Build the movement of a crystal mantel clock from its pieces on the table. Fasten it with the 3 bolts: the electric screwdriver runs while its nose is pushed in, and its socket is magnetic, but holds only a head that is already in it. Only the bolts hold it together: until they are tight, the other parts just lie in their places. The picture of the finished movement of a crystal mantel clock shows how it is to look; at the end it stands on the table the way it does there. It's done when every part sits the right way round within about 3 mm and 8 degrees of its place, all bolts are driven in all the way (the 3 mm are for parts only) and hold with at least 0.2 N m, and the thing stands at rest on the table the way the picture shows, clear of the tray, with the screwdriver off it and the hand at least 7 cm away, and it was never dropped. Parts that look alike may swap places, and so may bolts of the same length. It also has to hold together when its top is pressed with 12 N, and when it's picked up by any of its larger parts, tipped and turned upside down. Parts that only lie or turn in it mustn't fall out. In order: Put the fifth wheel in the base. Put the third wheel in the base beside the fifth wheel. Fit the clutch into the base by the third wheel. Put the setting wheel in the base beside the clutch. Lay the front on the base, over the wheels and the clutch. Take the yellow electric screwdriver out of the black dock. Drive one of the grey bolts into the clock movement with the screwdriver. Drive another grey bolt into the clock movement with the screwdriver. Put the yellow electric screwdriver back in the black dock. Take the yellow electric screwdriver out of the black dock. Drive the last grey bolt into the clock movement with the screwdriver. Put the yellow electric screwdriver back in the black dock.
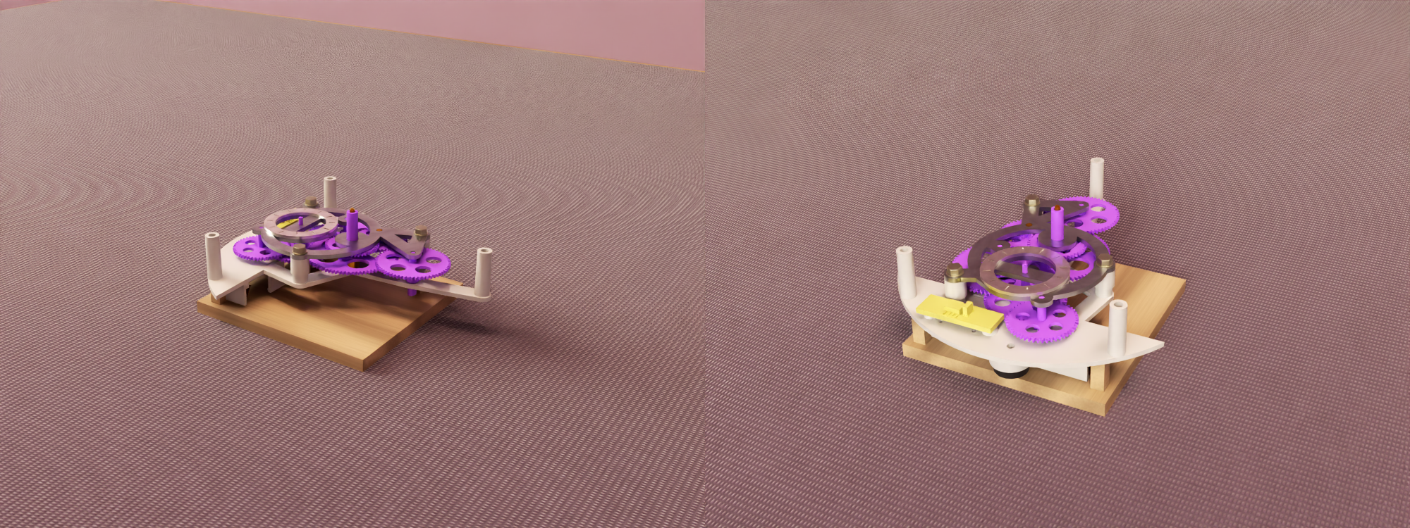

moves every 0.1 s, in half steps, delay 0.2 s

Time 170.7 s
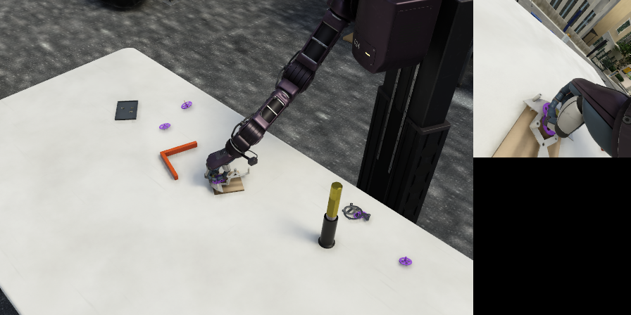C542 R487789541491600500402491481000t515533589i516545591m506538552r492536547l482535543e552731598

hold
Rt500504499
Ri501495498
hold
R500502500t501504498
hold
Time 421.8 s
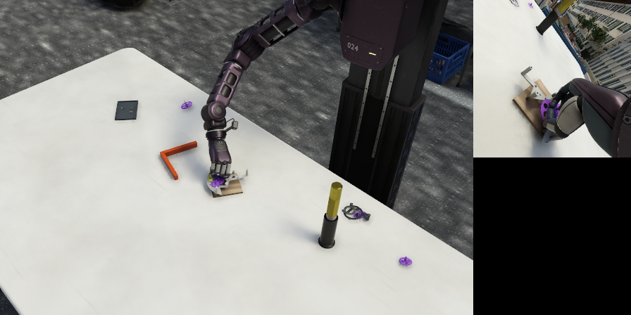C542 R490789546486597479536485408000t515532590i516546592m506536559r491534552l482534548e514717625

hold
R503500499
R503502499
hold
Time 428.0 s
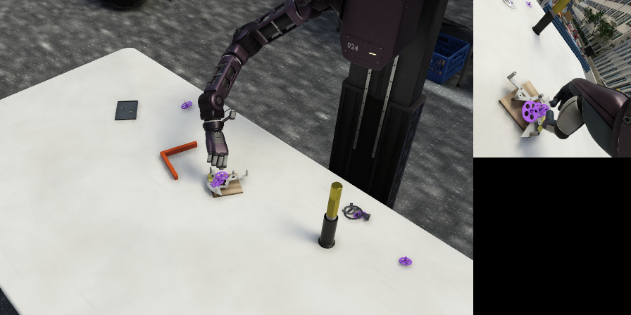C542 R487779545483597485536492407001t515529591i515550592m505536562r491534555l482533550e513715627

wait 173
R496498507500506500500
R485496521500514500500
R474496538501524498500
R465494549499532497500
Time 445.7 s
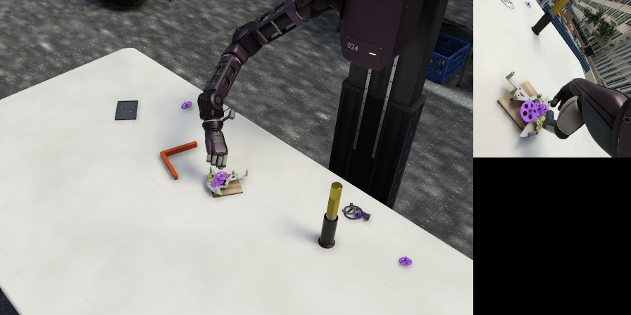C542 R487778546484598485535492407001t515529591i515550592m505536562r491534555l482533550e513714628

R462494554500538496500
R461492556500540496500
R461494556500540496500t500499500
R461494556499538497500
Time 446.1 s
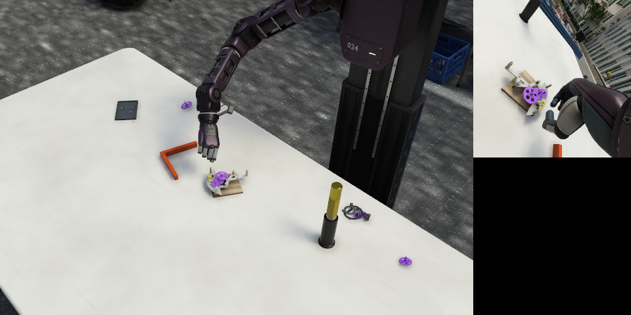C542 R480777555483598489515491402001t515529591i515550592m505536562r491534555l482533550e513711635

R460492557499538497500
R462492561499540497500
R465492563500540496500
R470494564500540496500
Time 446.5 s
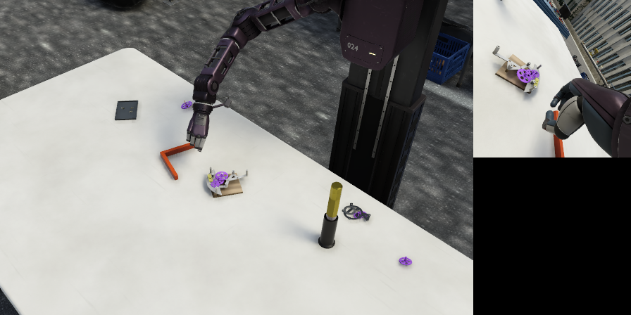C542 R472776567484598493488491401002t515528591i515550592m505536562r491534555l482533550e513706642

R471492565499540497500
R474492569498540499500
R478494569497538498500i500501500
R480494570498540496500
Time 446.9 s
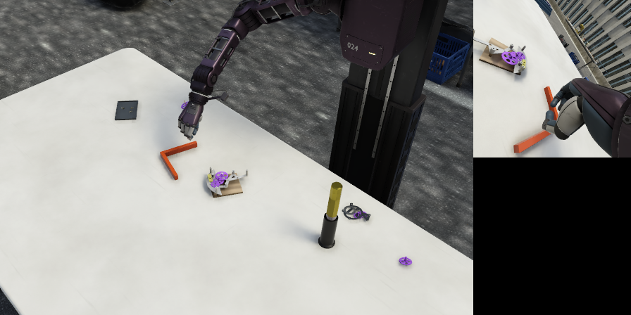C542 R466775580485599497461491408002t515528591i515550592m505536562r491534555l482533550e515702649

R480494570498540496500
R479496572499540497500
R481496573499540497500t500499500
R483494572498540499500
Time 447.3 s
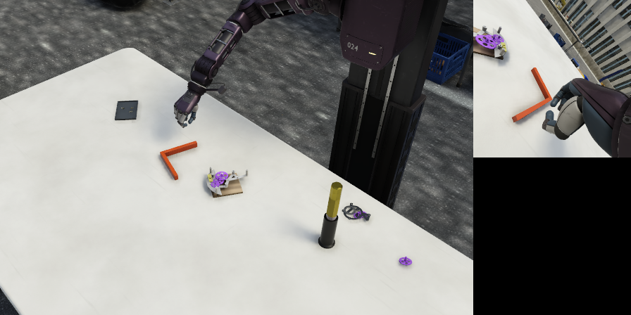C542 R461774594487599498438491422003t515528591i515551592m505536562r491534555l482533550e520700656

R490494574497540498500
R495494577497540498500
R499494577497540498500
R504494578498540499500
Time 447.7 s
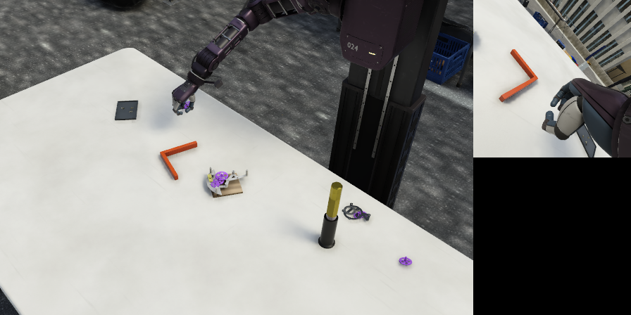C542 R458773609489599500419491442004t515528591i515551592m505536562r491534555l482533550e528702661

R505496579498540499500
R506496577498538499500
R503496570497536501500i500501500
R503496563497532501500
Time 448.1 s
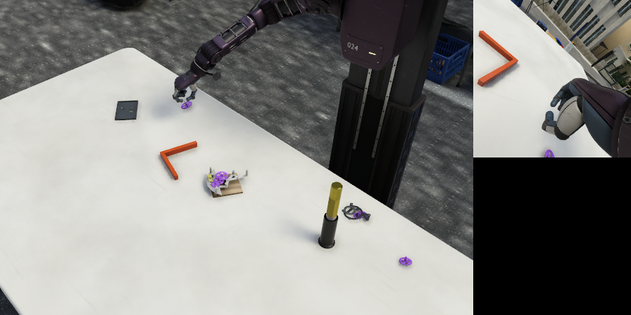C542 R458772625490600500406491466004t515527591i515551592m505536562r491534555l482533550e537706665

R503496556498530499500
R500496549498526499500
R499496535498518499500
R499498516500508500500
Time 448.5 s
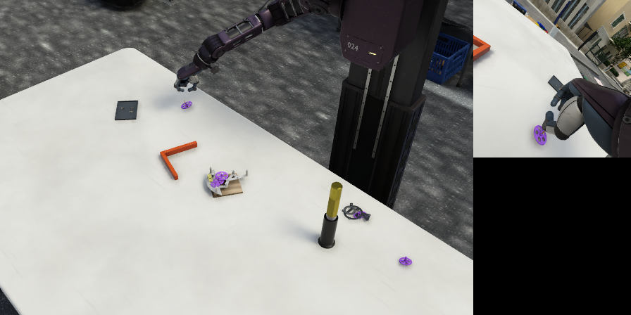C542 R459771638491600500401491489004t515527591i515552592m505536562r491534555l482533550e544708667

hold
hold
hold
hold
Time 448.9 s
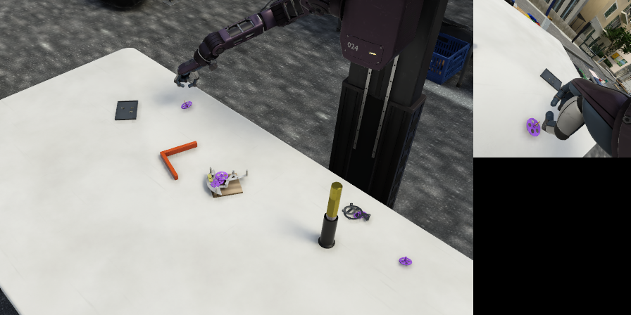C542 R459771643491600500400491497004t515527591i515552592m505536562r491534555l482533550e546709667

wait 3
B500495500
B499489500
B498487500
hold
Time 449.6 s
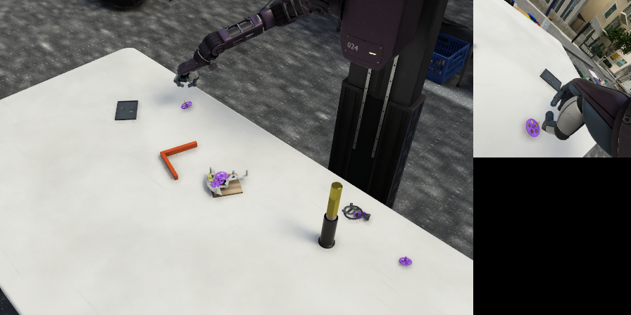C542 R458770644491600500400491497004t515527591i515552592m505536562r491534555l482533550e545709667

hold
hold
hold
hold
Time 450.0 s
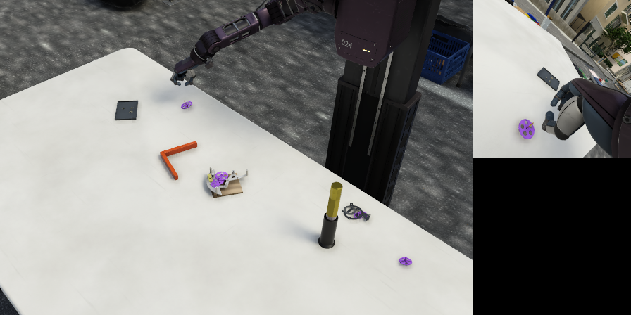C542 R456771646491600500400491497004t515527591i515552592m505536562r491534555l482533550e543709670

hold
hold
hold
hold
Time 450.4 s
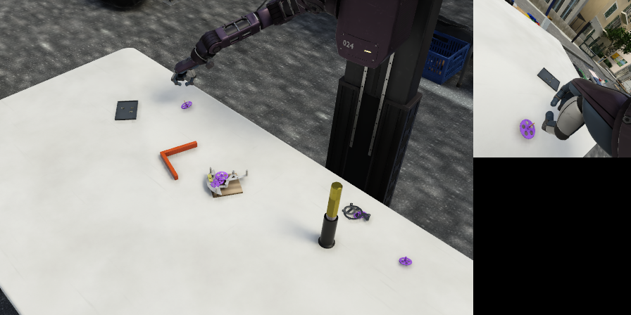C542 R456771646491600500400491497004t515527591i515552592m505536562r491534555l482533550e543709670

hold
hold
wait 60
R499504502500504493500
R498512511500512481500
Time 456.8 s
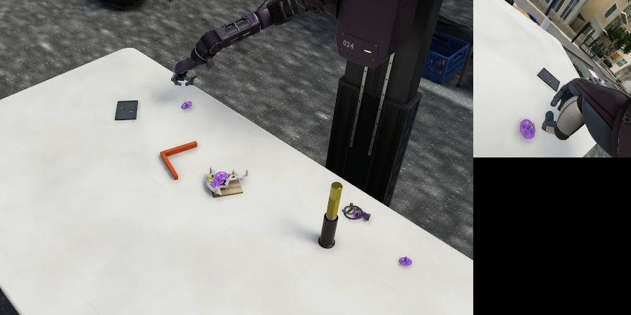C542 R456771646491600500400491497004t515527591i515552592m505536562r491534555l482533550e543709670

R497520517500518474500
R496524518502520471500
R496526518502520471500
R495524520502520471500
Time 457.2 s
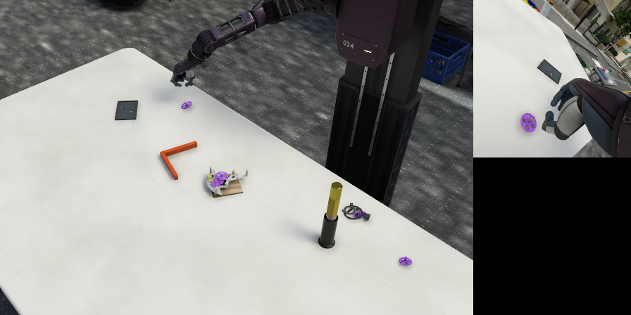C542 R456774648504600500400504505004t515527591i515552592m505536562r491534555l482533550e539707669

R496528518501518472500
R497532517500516477500
R500534512501510484500
R501532506
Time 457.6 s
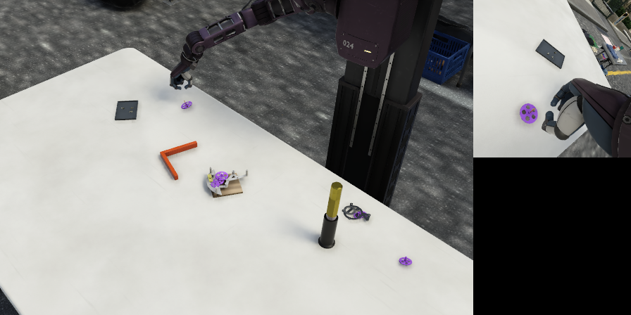C542 R455779652523597498404523518004t515527591i515552592m505536562r491534555l482533550e530706664

R503528499
R502522497
R502514497
hold
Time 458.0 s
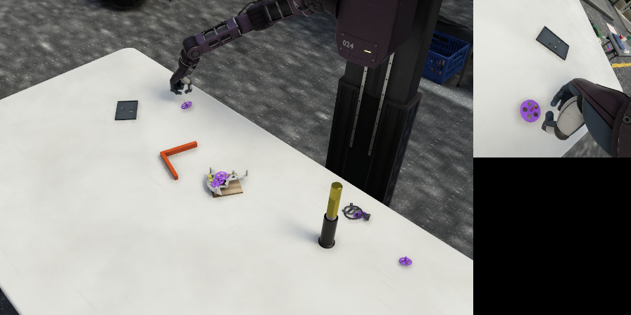C542 R455786654528596498406528521004t515527591i515552592m505536562r491534555l482533550e526709660

hold
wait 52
R501500498
R502506489501502498500
R503518476
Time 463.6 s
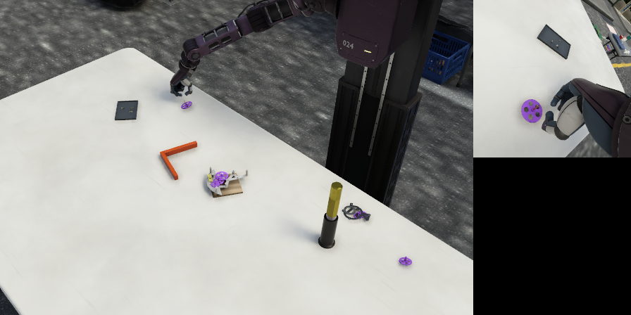C542 R455787654528596498406528521004t515527591i515552592m505536562r491534555l482533550e526710659

R506524468
R507526474
R508522484
R507518493
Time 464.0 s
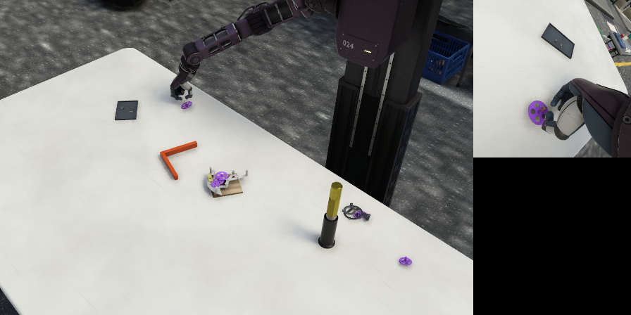C542 R456790650529596498407529521004t515527591i515552592m505536562r491534555l482533550e525712656

R507512497
R504506498
hold
hold
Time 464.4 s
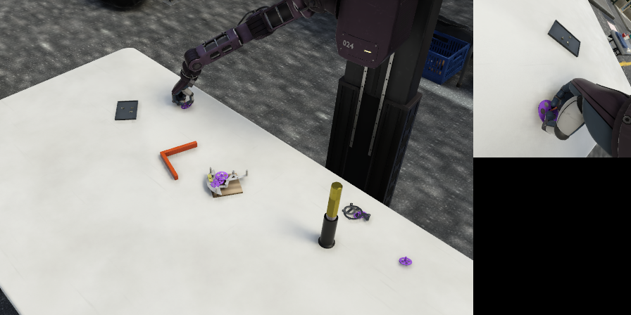C542 R457794648529596498407529521004t515527591i515552592m505536562r491534555l482533550e525714654

hold
hold
hold
hold
Rt500505500i500495500
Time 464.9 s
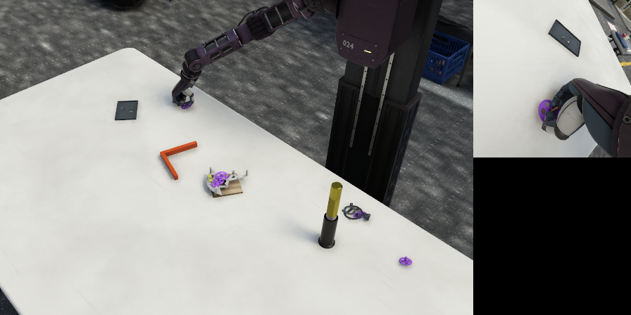C542 R457794648529596498407529521004t515527591i515552592m505536562r491534555l482533550e525714654

hold
Ri501495500
Rt500498500i501495500
Ri501495500
Rt500501499i500499499
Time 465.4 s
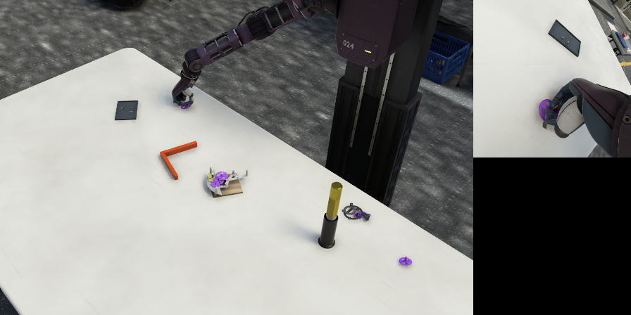C542 R457794648529596498407529521000t515531591i515548592m505536562r491534555l482533550e525714654

Rt500504498i500500498m500500498r500500498l500500498
R503498499t501506498i500499498
Ri500498499m500500497r500500497l500500498
Rt500503499l500500498
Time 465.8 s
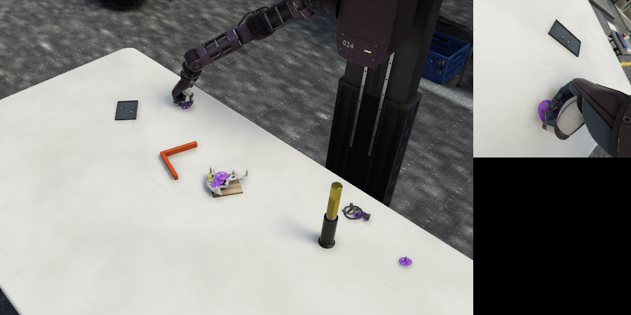C542 R457794648529596498407529521000t515529590i516546592m505536562r491534555l482533550e525714654

Ri500497499m500500498r500501498
Rm500500498l500501498
Rm500501498
hold
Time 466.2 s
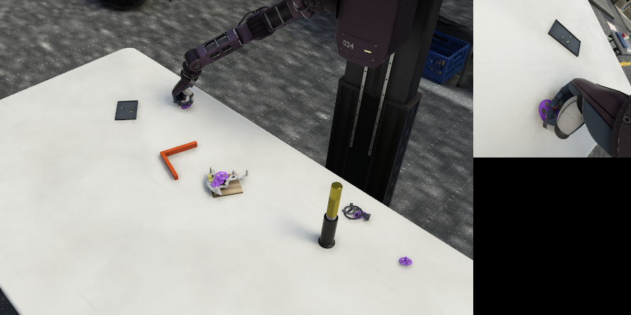C542 R457794648529596498407529521000t515530590i516546592m505536559r491534552l482533547e525714654

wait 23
Rt501503499
hold
hold
hold
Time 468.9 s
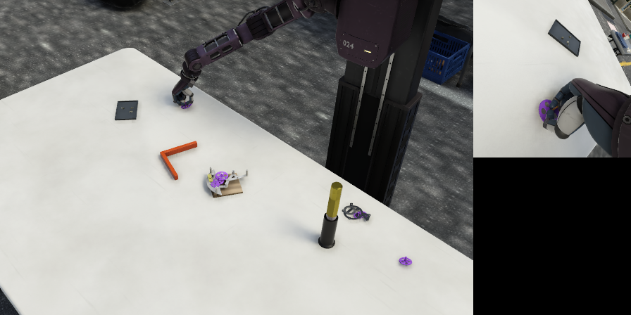C542 R457794648529596498407529521000t515530590i516546592m505537557r491535551l482534546e525714654

hold
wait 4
Rt500503499
hold
hold
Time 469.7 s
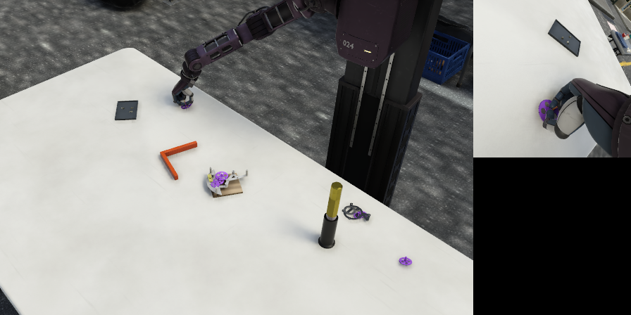C542 R457794648529596498407529521000t515530590i516546592m505537557r491535551l482534546e525714654

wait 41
Ri501497498
hold
hold
hold
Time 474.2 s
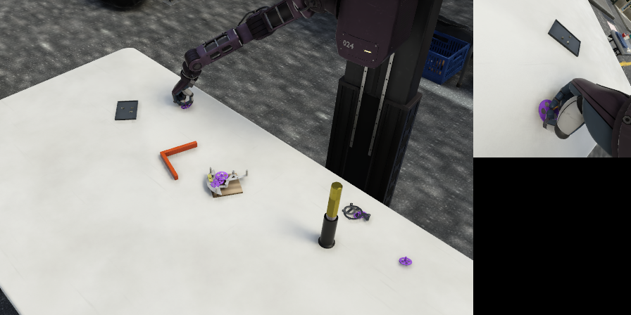C542 R457794648529596498407529521000t515530591i516546592m505537557r491535551l482534546e525714654

hold
hold
hold
hold
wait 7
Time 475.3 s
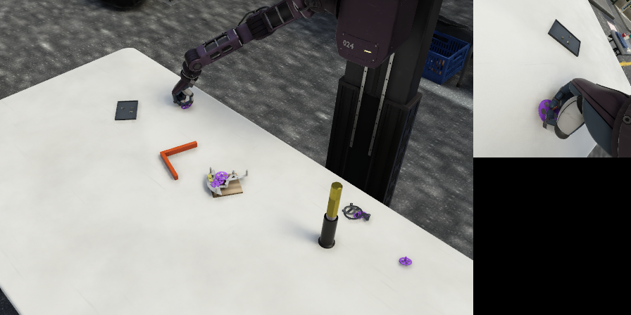C542 R457794648529596498407529521000t515530591i516546592m505537557r491535551l482534546e525714654

hold
Rt501503499
hold
hold
Ri500497499
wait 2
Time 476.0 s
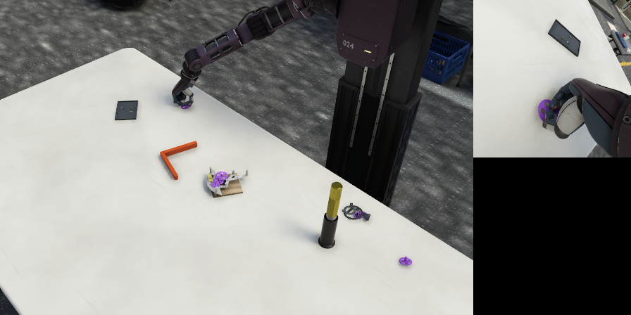C542 R457794648529596498407529521000t515530591i516546592m505537557r491535551l482534546e525714654

hold
hold
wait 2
Rt500503499
R501492498
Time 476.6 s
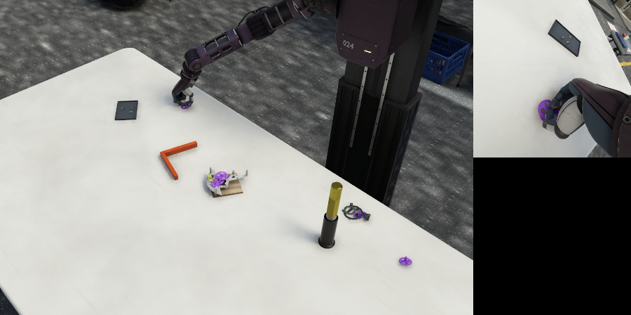C542 R457794648529596498407529521000t515530591i516546592m505537557r491535551l482534546e525714654

R504480498
R505466496500498500500
R506460494499494502500
R505464492499488502500
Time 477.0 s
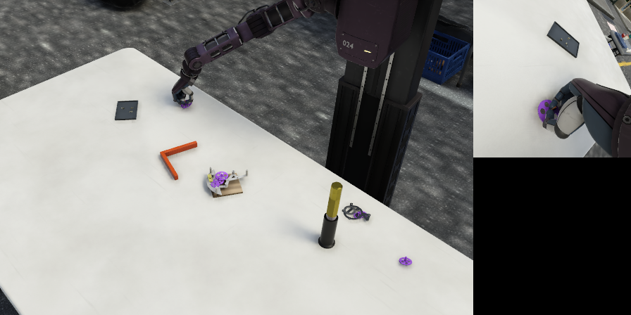C542 R457792648529596498407529521000t515530591i516546592m505537557r491535551l482534546e526714655

R506476490501482503500
R507486488501478503500
R510492485498478503500
R510492485498478503500
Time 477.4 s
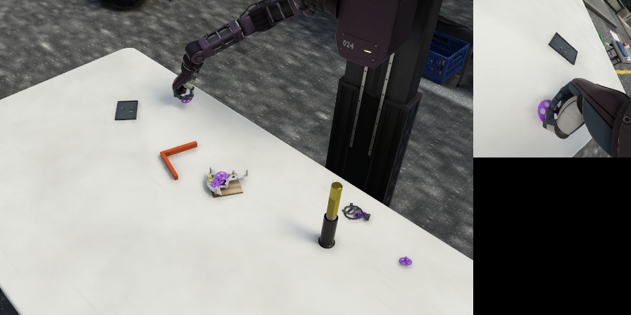C542 R458786647527596500405527513000t515530591i516546592m505537557r491535551l482534546e528710660

R510492485498478503500
R510492485499478502500
R510492485500478504500
R510492485500478504500
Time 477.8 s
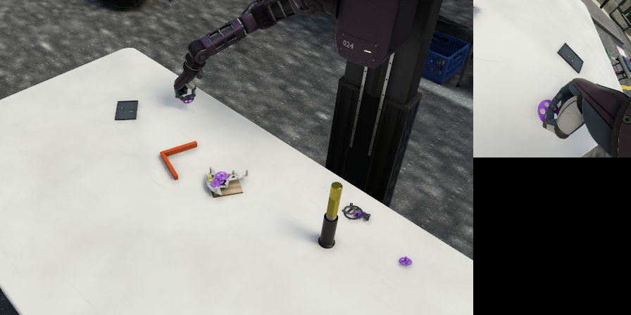C542 R460784645525597503403525497000t515530591i516546592m505537557r491535551l482534546e529709662

R511492483498476503500
R510490485499476502500
R508490484499478502500
R508492484498478503500
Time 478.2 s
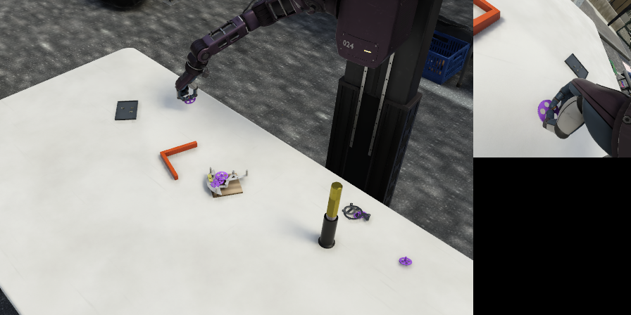C542 R461783642522597506404522482000t515530591i516546592m505537557r491535551l482534546e531707665

R511492483498478503500
R511492486498478503500
R511492486498478503500e496484510
R510492485498478503500
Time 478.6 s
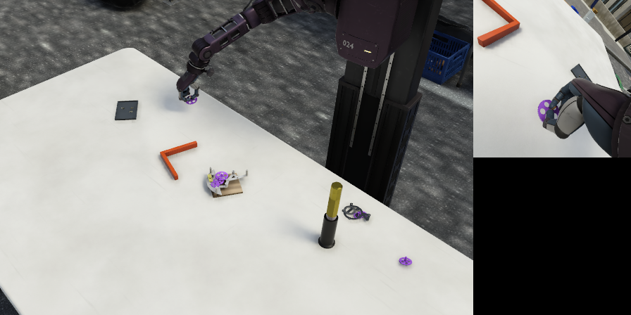C542 R463782639518598509408520467000t515530591i516546592m505537557r491535551l482534546e531705666

R511494486499478502500
R511492486499478502500
R511492486497478501500
R510492487496478502500
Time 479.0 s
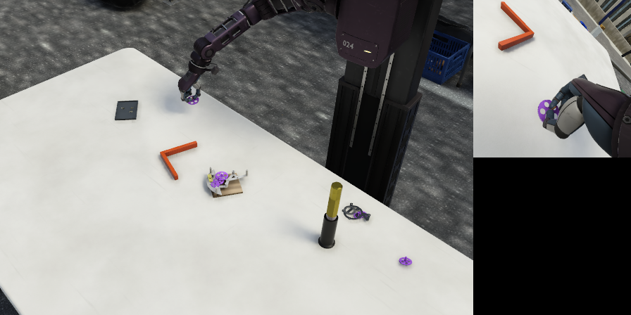C542 R464780637515598510413518454000t515530591i516546592m505537557r491535551l482534546e531702668

R510492487496476502500
R510490487498476503500
R510490487498478503500
R511492486497478501500
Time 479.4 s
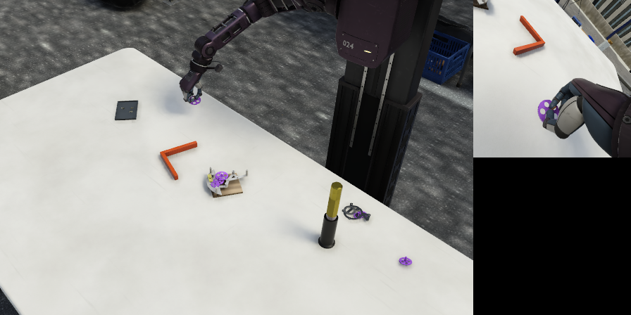C542 R466779635512599510421515440000t515530591i516546592m505537557r491535551l482534546e531700669

R511492486497478501500
R511492486496478502500
R511492486498478503500
R511492486499478502500
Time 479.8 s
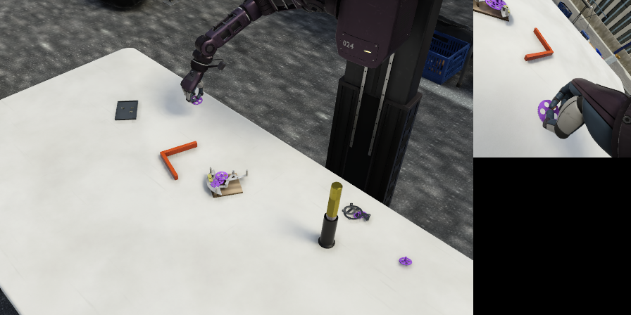C542 R468777632509599510431513429000t515530591i516546592m505537557r491535551l482534546e531699670

R511492486497478501500
R511492486497478501500
R511492486497478501500
R512494489497478501500
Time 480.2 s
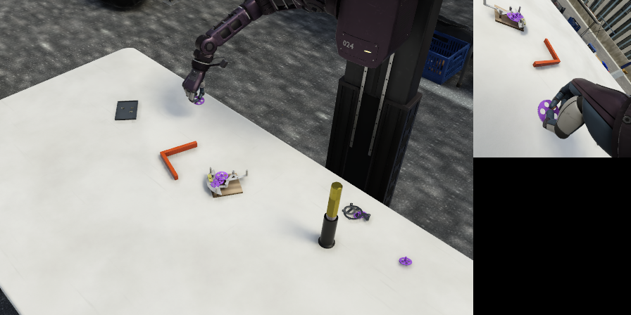C542 R469776630506599509443511419000t515530591i516546592m505537557r491535551l482534546e531699670

R512494489496478500500
R511494490496478500500
R510492487496478500500
R510492487497478501500
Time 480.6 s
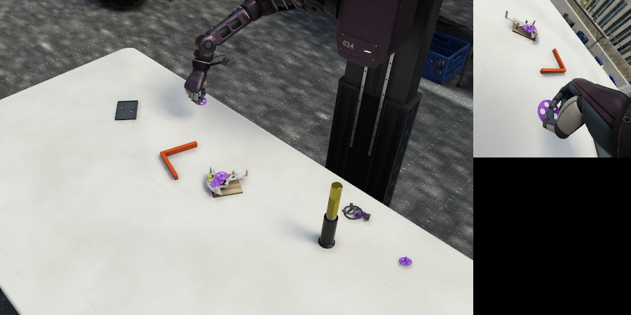C542 R471775628504600508456509411000t515530591i516546592m505537557r491535551l482534546e532699670

R510490487497476501500
R509490489497476501500
R511490490496478500500
R512492489496478500500
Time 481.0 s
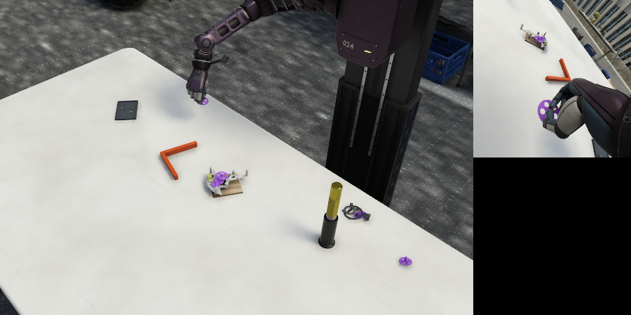C542 R473773626502600506471506405000t515530591i516546592m505537557r491535551l482534546e531700670

R512492489497478501500
R510492487497478501500
R510492487497478501500
R509494489497482501500
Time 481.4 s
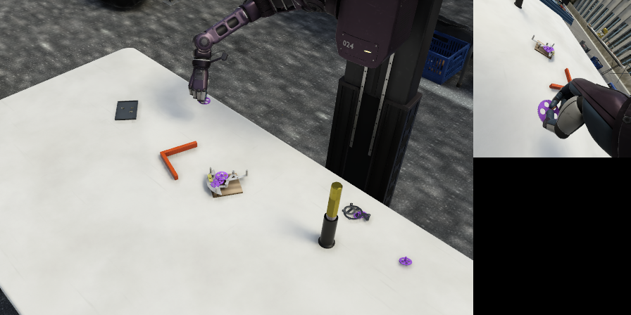C542 R475772624501600504485504401000t515530591i516546592m505537557r491535551l482534546e531701669

R508494491498484499500
R504496493498490499500
R503498495
hold
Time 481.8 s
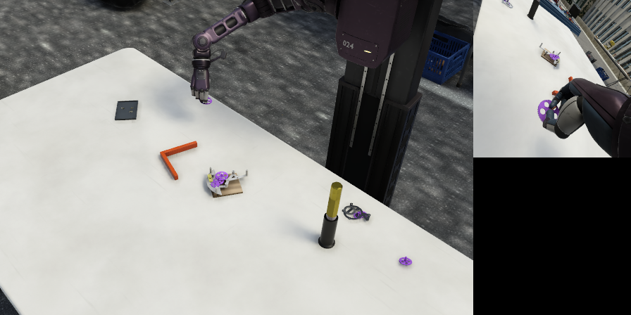C542 R476771622501600502498502400000t515530591i516546592m505537557r491535551l482534546e530701668

hold
R501498498
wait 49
B498498504
B496496511
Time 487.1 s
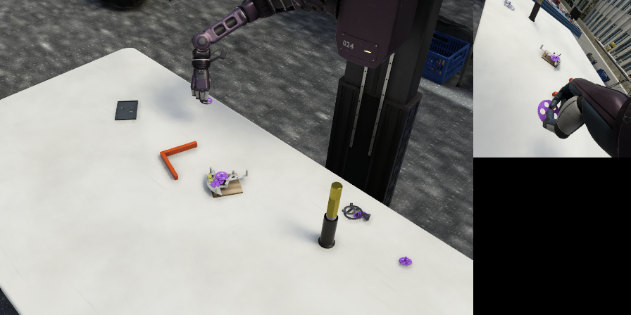C542 R477770622501600501499501400000t515530591i516546592m505537557r491535551l482534546e530701668

B493493519
B490490527
B488487534
B486485540
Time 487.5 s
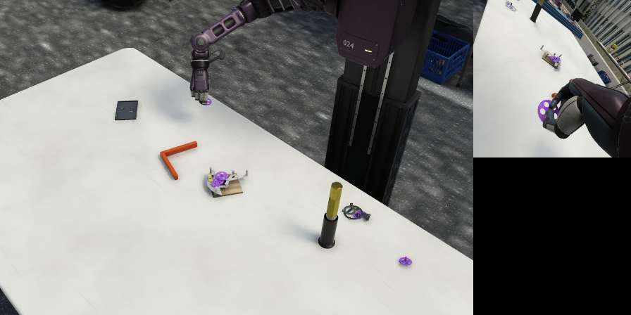C542 R476770620501600502502502400000t515530591i516546592m505537557r491535551l482534546e527701668

B483482546
B480480553
B479477559
Rt499503498 B477475565
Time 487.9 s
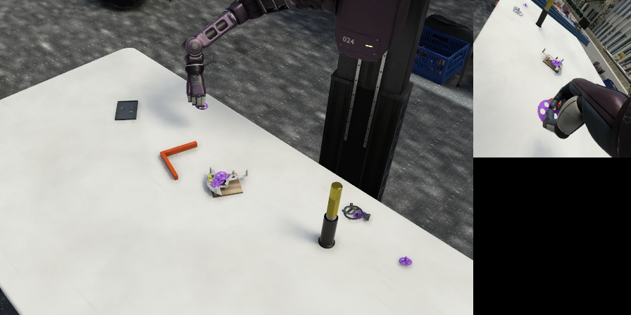C542 R473770613501600502513502401000t515530591i516546592m505537557r491535551l482534546e518701667

B476473569
B474471574
Rt500503499 B474470576
B473469579
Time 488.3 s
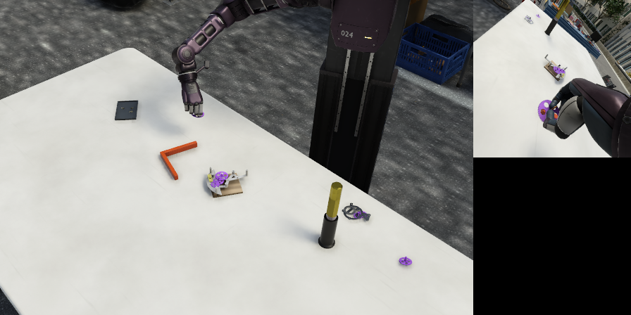C542 R470770601500600502532501405000t514530591i516546592m505537557r491535551l482534546e504701662

Rt501503499 B472469580
B470467583
B471467584
B471467584
